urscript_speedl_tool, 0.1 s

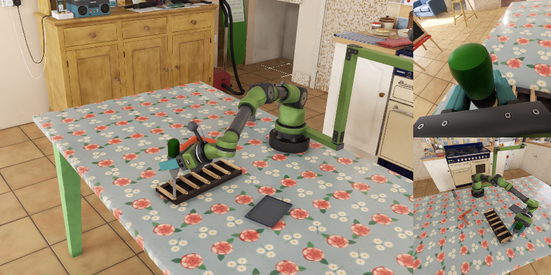R -111 667 1201, -81 45 37, 41 1 91, 42. Camera 814, 1 43 90, 100 -2 0

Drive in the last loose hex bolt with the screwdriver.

speedl(in_tool([0.031, -0.010, -0.027, 0.00, 0.00, 0.00]), a=5)
rq_move(167)
